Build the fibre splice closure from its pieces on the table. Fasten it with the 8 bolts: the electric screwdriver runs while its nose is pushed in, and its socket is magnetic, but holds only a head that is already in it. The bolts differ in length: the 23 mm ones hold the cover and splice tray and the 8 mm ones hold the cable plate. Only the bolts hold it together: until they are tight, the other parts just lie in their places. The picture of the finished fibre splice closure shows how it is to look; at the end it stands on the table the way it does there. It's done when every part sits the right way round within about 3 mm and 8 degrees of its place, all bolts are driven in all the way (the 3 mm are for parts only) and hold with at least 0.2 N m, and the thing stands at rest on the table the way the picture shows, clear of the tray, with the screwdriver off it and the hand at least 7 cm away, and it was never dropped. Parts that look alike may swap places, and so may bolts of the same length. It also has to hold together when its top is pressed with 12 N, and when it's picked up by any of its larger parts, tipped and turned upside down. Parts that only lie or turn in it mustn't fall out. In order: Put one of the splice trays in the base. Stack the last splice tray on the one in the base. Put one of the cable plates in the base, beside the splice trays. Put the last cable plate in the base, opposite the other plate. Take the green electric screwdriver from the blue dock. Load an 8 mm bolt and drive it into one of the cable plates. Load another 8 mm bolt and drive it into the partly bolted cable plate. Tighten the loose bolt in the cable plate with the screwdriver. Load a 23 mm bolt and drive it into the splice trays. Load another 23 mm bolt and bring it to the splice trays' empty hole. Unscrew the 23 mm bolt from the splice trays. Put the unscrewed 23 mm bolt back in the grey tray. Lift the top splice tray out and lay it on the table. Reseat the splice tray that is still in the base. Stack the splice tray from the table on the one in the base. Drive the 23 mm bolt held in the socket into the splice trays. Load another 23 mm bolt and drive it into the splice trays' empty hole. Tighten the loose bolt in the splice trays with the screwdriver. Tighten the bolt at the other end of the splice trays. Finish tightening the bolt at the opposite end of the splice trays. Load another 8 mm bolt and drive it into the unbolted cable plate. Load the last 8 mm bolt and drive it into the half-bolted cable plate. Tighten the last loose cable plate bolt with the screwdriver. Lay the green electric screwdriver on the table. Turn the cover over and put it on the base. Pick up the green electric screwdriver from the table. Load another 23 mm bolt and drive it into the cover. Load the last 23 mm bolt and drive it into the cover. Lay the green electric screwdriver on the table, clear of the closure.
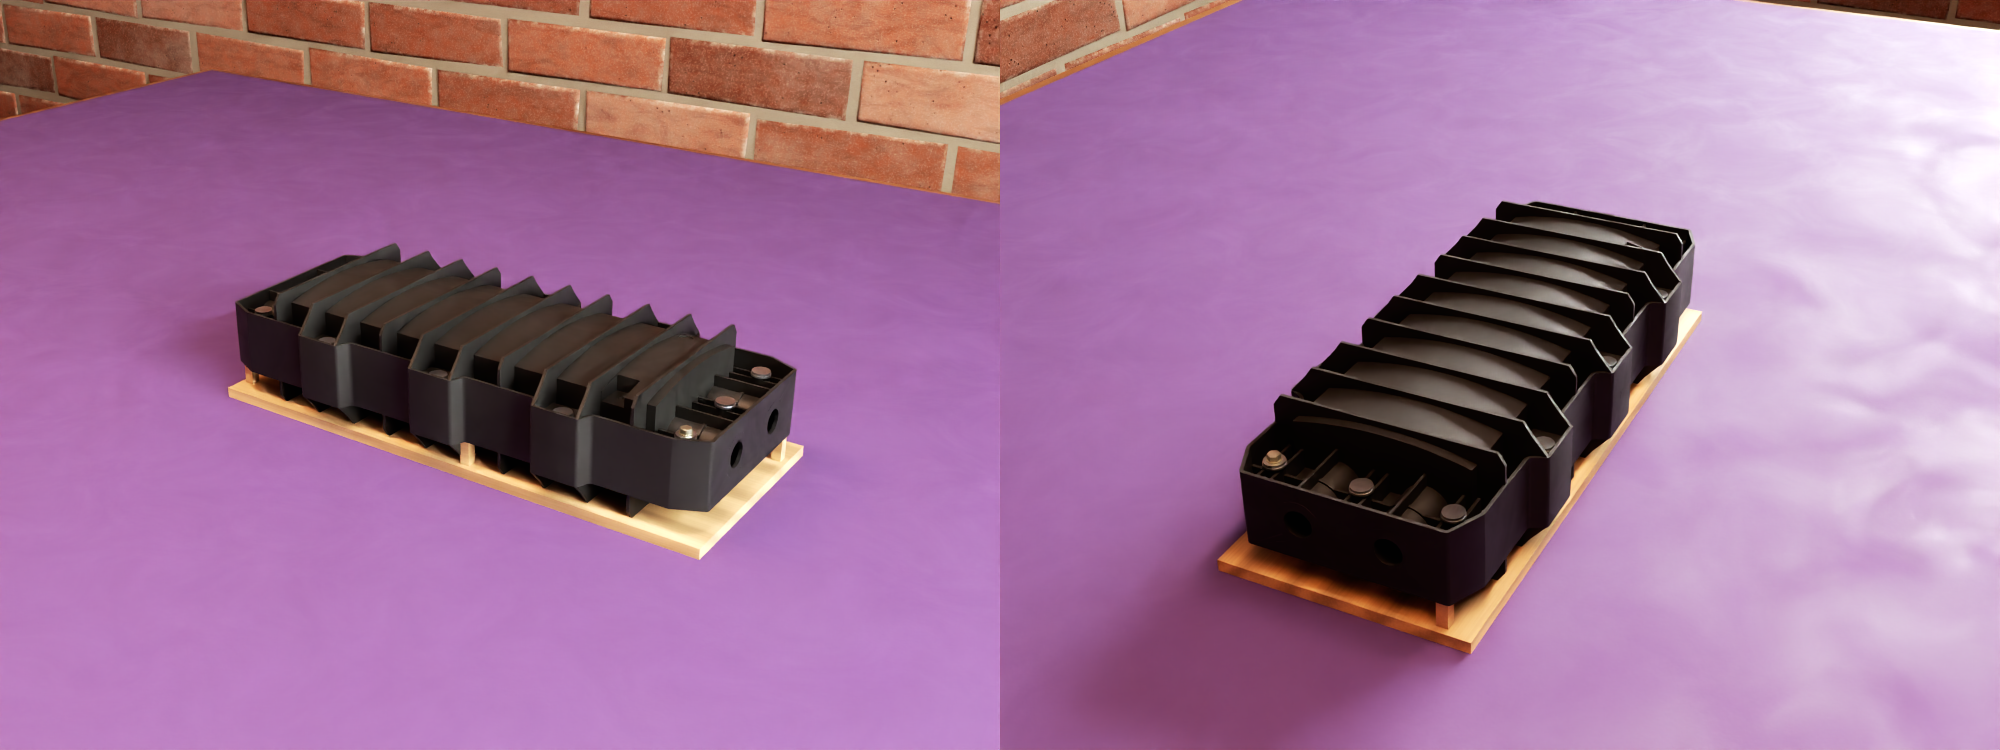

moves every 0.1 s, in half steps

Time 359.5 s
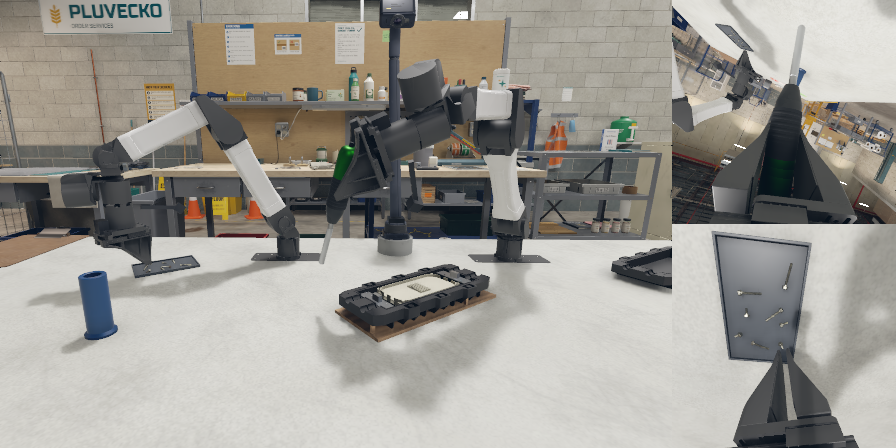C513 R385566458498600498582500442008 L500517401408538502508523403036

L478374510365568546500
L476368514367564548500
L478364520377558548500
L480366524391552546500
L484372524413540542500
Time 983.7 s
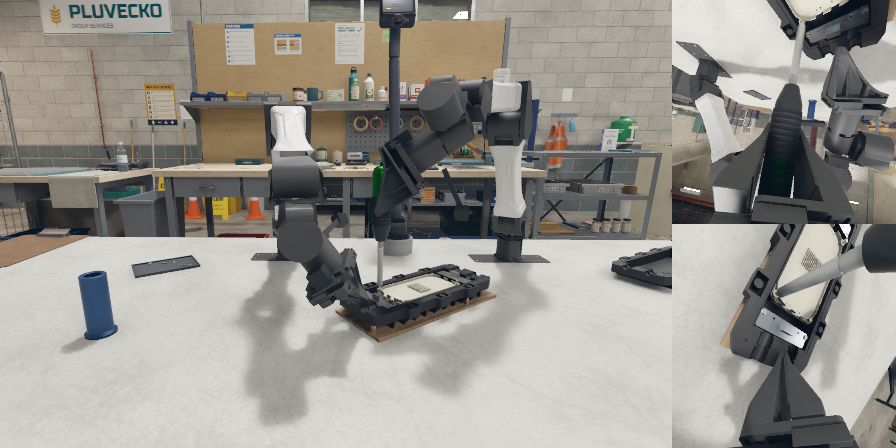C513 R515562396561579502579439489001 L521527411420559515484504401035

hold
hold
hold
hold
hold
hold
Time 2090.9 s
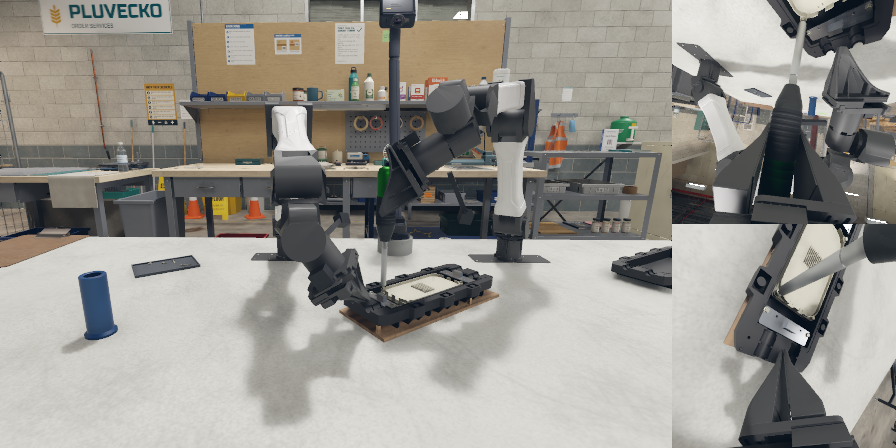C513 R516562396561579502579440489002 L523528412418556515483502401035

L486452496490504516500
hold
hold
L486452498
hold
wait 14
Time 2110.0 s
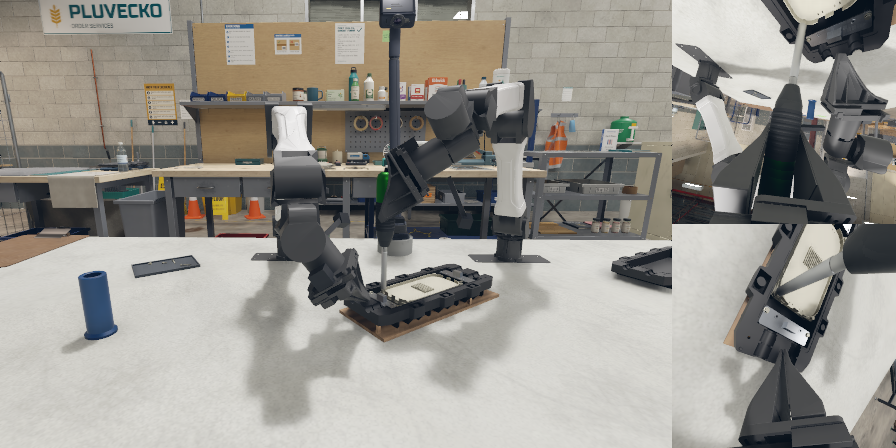C513 R516562396561579502579440489002 L522531411419557515484504401035

hold
hold
hold
hold
hold
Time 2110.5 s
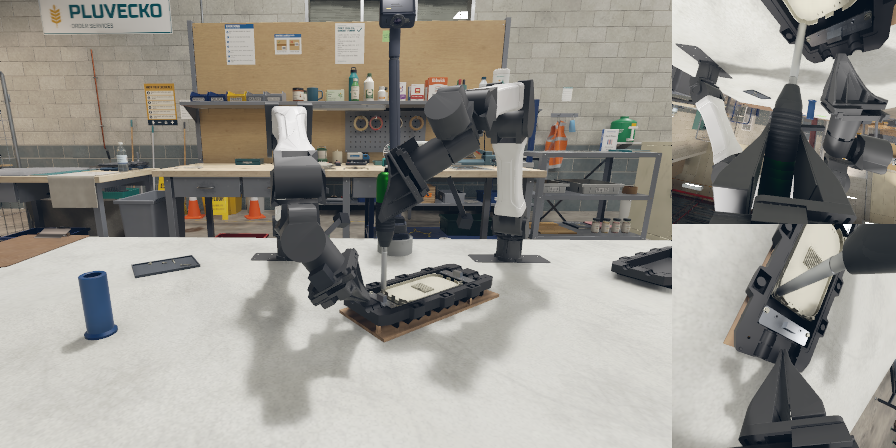C513 R516562396561579502579440489002 L522531411419557515484504401035

hold
hold
hold
hold
hold
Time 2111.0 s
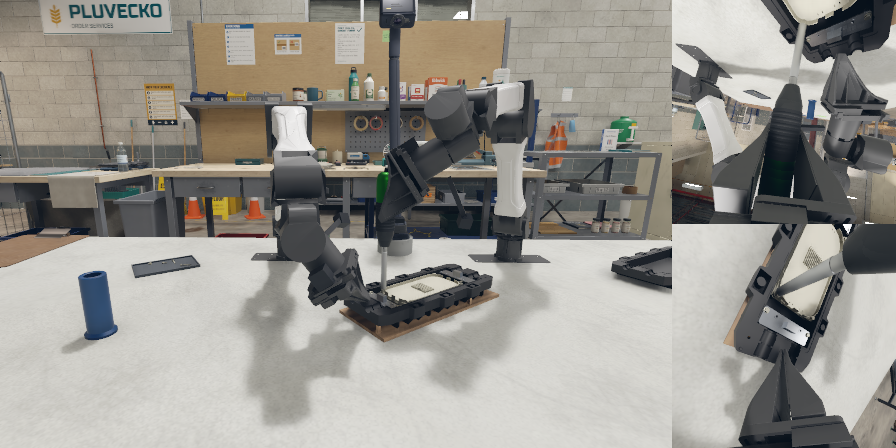C513 R516562396561579502579440489002 L522531411419557515484504401035

hold
hold
hold
hold
hold
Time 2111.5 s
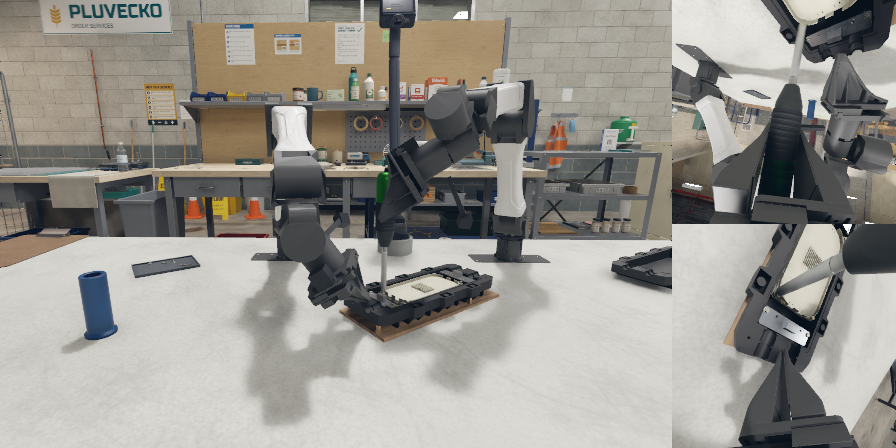C513 R516562396561579502579440489002 L522531411419557515484504401035

hold
hold
hold
hold
hold
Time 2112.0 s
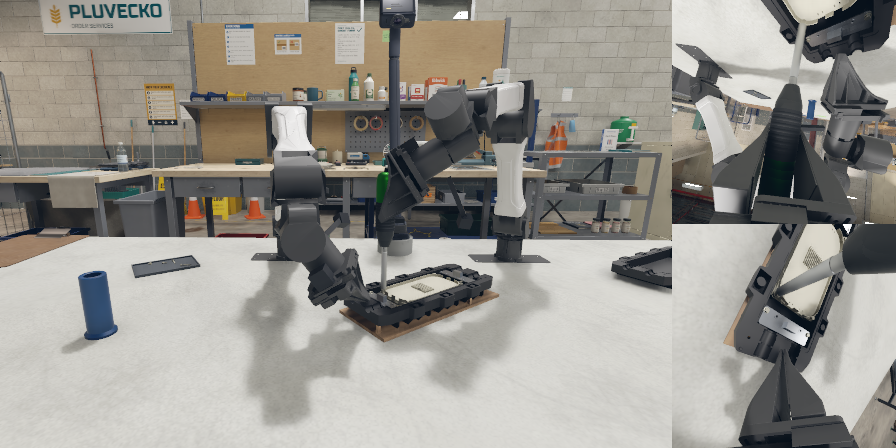C513 R516562396561579502579440489002 L522531411419557515484504401035

hold
L516568504512498482500
L508534502506498490500
L502500500498500498500
L498468500492502506500
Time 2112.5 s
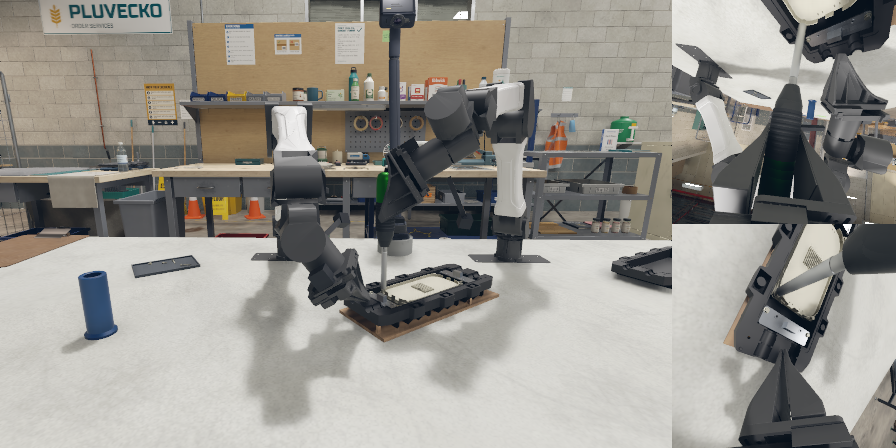C513 R516562396561579502579440489002 L522530411419557515484504401035

L496440500486502514500
L490416500482504522500
L486400500478506526500
L484384502475508530500
L482374502471508533500
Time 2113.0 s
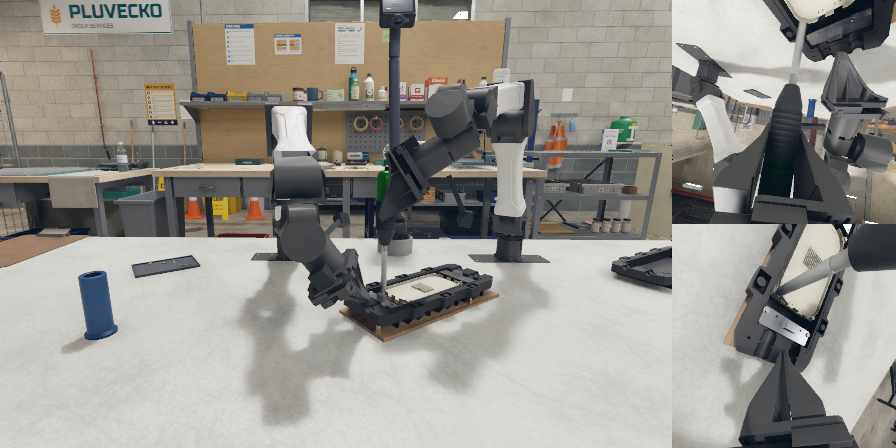C513 R516562396561579502579440489002 L522529411419556515484503401035

L482368504
L484366506
L488372506471506529500
L492378508473506528500
L494390506476504524500
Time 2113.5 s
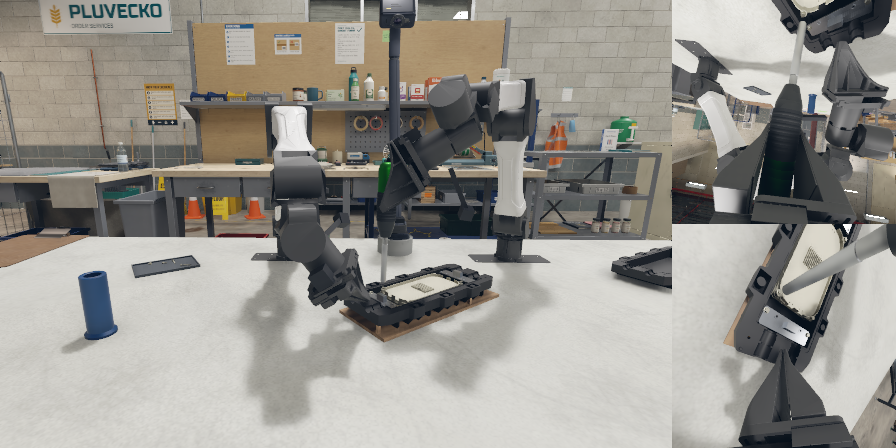C513 R516562396561579502579440489002 L523525412417554513484500401035

L494406504
hold
hold
hold
hold
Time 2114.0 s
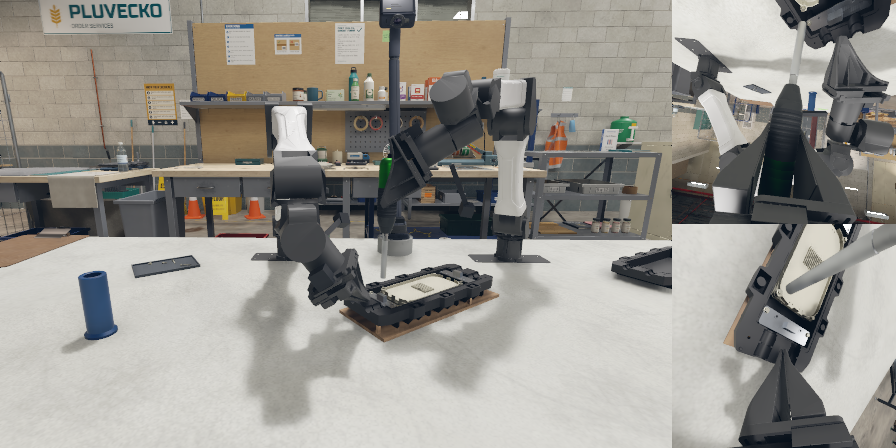C513 R516562396561579502579440489002 L523524412417554513484499401035

hold
hold
hold
hold
hold
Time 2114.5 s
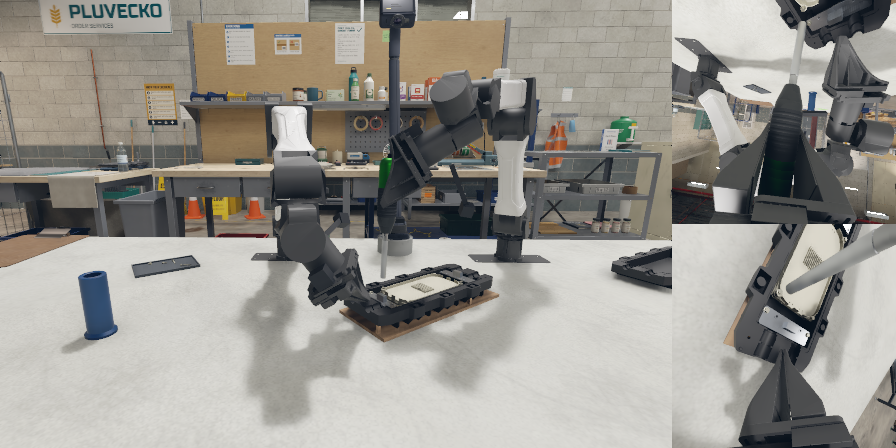C513 R516562396561579502579440489002 L523524412417554513484499401035

hold
hold
hold
hold
hold
